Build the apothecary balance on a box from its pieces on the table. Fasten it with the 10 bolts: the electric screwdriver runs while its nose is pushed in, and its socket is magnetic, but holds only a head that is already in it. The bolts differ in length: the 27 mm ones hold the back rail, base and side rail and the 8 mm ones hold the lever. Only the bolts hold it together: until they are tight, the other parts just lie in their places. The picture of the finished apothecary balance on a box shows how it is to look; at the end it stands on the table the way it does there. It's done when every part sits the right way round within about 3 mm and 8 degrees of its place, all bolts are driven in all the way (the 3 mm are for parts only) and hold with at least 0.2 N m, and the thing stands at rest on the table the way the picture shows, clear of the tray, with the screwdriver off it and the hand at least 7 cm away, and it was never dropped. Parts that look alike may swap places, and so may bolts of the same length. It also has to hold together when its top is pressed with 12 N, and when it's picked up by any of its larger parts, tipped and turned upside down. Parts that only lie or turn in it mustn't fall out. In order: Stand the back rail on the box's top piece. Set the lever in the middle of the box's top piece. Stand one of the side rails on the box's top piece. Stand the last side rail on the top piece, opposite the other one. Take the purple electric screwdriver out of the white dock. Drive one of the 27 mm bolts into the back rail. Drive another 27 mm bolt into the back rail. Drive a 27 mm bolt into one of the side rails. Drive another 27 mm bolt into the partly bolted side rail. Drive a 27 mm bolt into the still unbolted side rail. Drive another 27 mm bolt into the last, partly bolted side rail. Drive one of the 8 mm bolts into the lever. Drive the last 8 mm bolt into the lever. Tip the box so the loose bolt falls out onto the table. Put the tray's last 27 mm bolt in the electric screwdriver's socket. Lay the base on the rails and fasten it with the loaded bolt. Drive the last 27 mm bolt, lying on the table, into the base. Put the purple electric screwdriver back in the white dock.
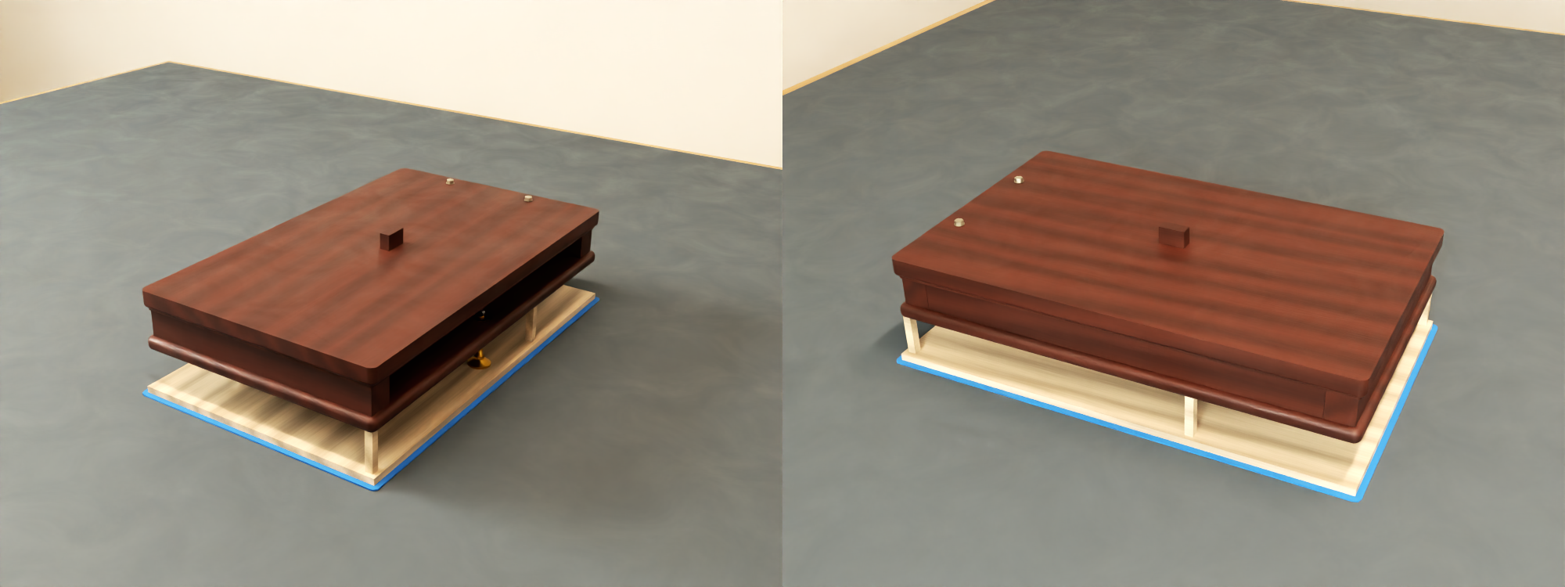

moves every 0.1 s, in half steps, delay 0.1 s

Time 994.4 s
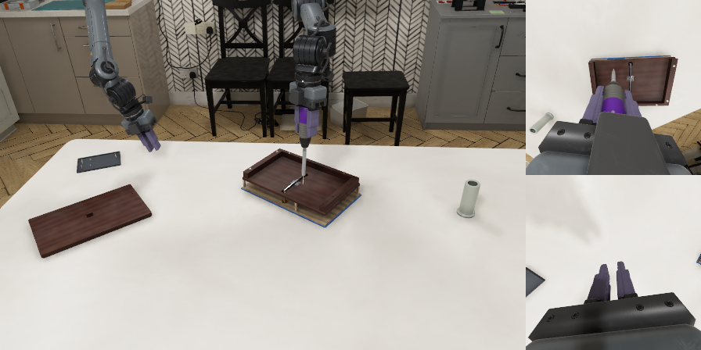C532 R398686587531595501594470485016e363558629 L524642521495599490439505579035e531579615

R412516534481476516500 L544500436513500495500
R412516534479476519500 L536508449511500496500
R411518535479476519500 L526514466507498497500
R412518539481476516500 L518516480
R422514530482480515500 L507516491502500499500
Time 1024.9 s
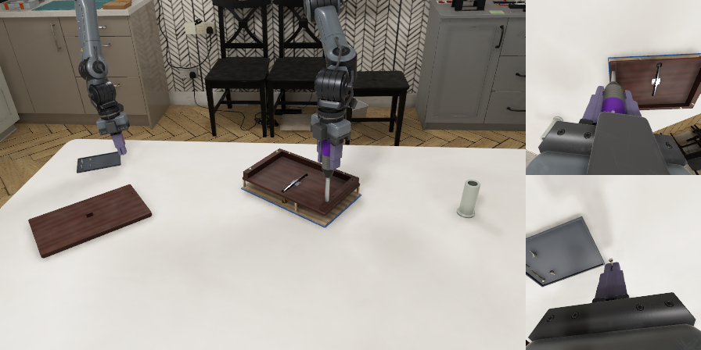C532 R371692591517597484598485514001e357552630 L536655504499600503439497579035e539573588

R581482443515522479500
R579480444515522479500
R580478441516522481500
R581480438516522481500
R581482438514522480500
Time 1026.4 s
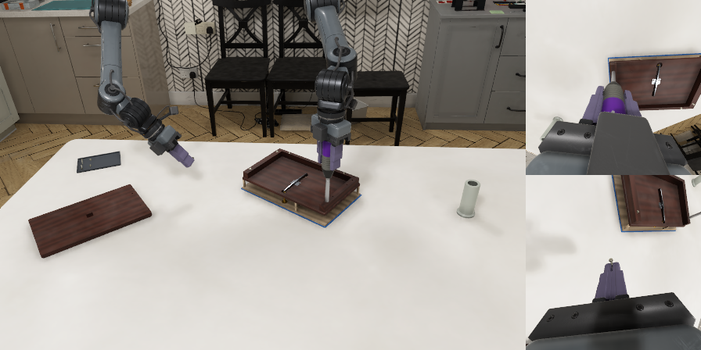C532 R440676543564577497562447443001e383575603 L536656504499600503439497579035e539573588

R580480441515522479500 L500512500
R576482441514522482500
R576484441514522482500
R577484440514522482500 L501512502
R577482438514522482500
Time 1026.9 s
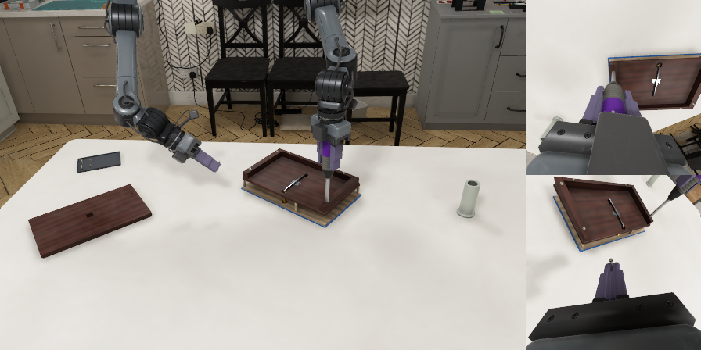C532 R462671527577564493537447424001e397579590 L536656504499600503439496579035e539572587

R571482440514522482500
R561482446513520484500
R547486456510516487500
R533490470505510492500
R519494484504506494500
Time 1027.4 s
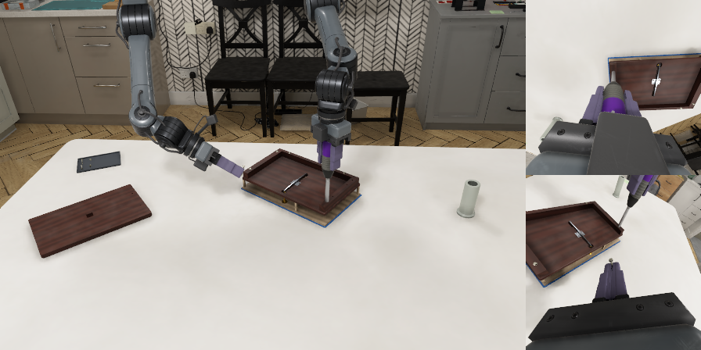C532 R479666513584553485515452413001e409577575 L536656504498600503439496579035e539572587

R509498495
hold
R498500501
hold
hold
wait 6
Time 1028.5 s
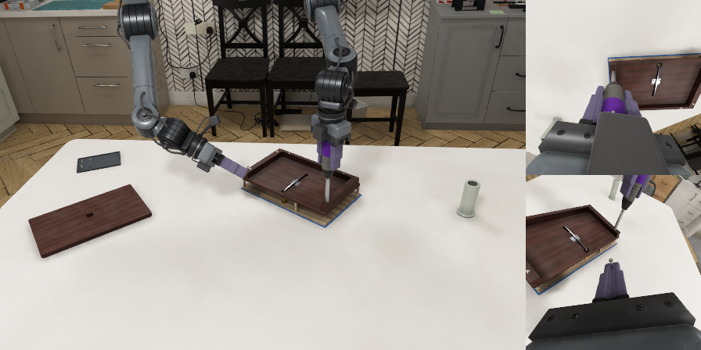C532 R481665511584552484512453413001e411577573 L536656504499600503439497579035e539572587

hold
hold
hold
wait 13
L498508501
L498502501
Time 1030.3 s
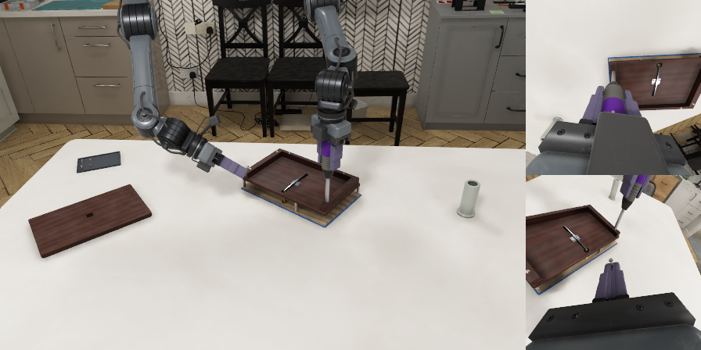C532 R481665511584552484512453413001e411577573 L536656504499600503439497579035e539572587

L496490500
L495480498
L492476497
L493472494
L496476495
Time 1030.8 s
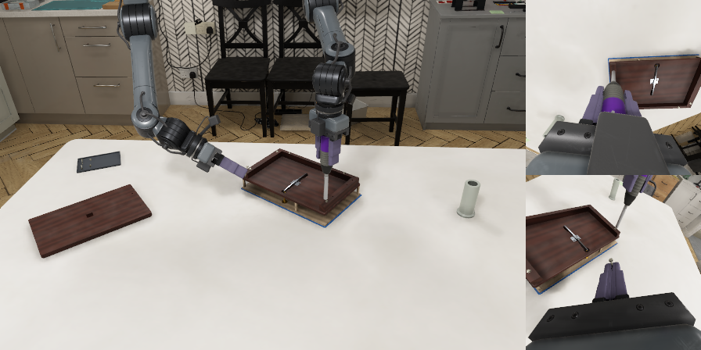C532 R481665511584552484512453413001e411577573 L535651504499600502439498579035e538573589

L497484497
L497492499
hold
hold
hold
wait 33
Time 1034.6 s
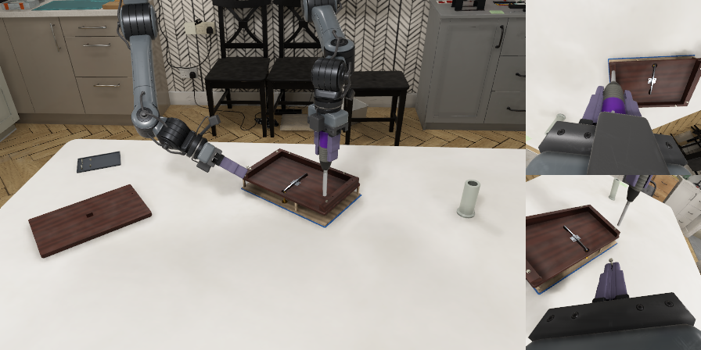C532 R481665511584552484512453413001e411577573 L534649503499600502439498579035e537573590

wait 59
L500496500
L498492501
L493488503499498503500
L481484512493492505500
L467480521490488508500
L452476531487484511500
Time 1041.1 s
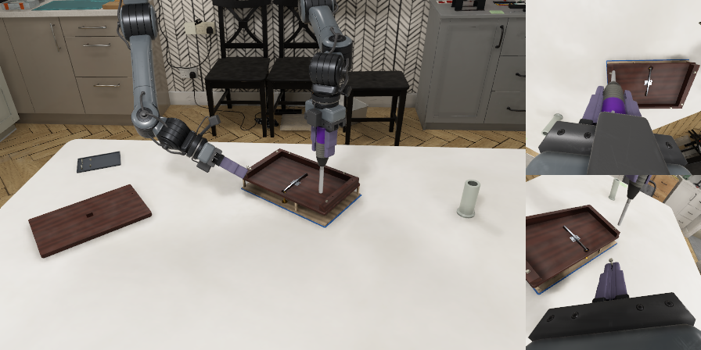C532 R481665511584552484512453413001e411577573 L531646505496600498436499577035e535575593

L442472538484480515500
L441472540482476515500
L442474540481476516500
L441474540481476516500
L439474543481478516500
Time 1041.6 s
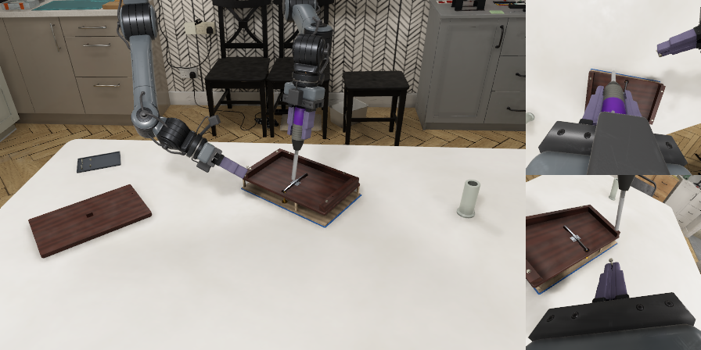C532 R481665511584552484513453413001e411577573 L516639516485597480422500562035e524579614

L439474543481478516500
L441474540481476516500
L440474538481476516500
L442476538482478515500e505484573
L449486528486484514500
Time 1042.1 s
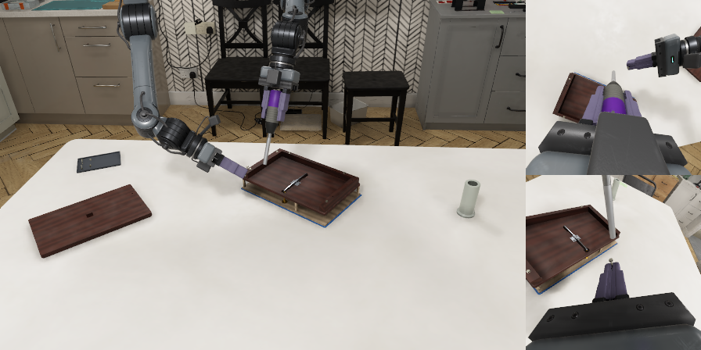C532 R481665511584552484513453413001e411577573 L499632527478588459410497543035e523577638

L458494519489488511500
L472502505491492505500
L482508498496496501500
L492506495498498501500
L498502494
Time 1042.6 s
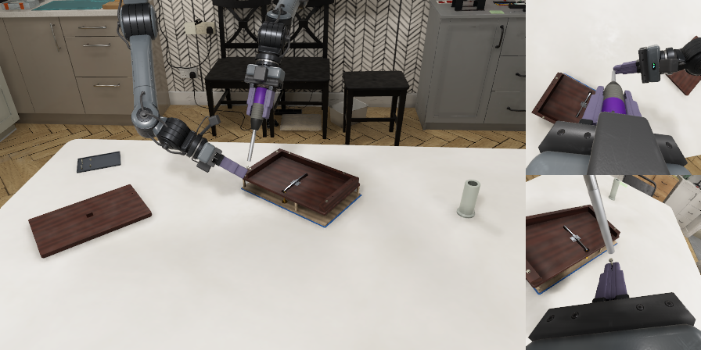C532 R481665511584552484512453413001e411577573 L490632530476583450407494535035e523575646

hold
hold
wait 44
L499504503
L498510505
R500498500 L499510503
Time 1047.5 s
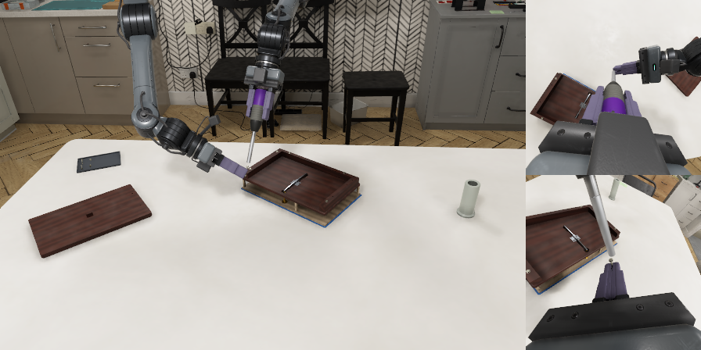C532 R481665511584552484512453413001e411577573 L490633530476583450406494535035e522575646

L499506498
L499504496
L499502496
L499502498
L497504499
